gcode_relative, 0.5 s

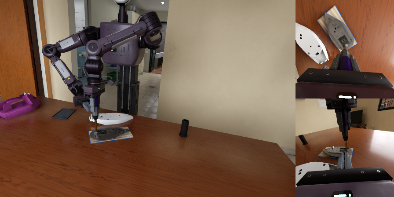R 427 -33 101, 60 77 -22, 79 -62 -1, 2. L 514 65 159, 0 0 -100, 100 -1 0, 29. Base. Camera 1191 495 493, -92 -22 -32, -26 96 8

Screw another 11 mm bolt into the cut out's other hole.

T1 G91 G1 X9.1 Y15.7 Z-1.1 A1.1 B-1.3 C1.3 S0.0
T2 G91 G1 X0.0 Y0.3 Z0.0 A0.0 B0.0 C0.0 S0.2
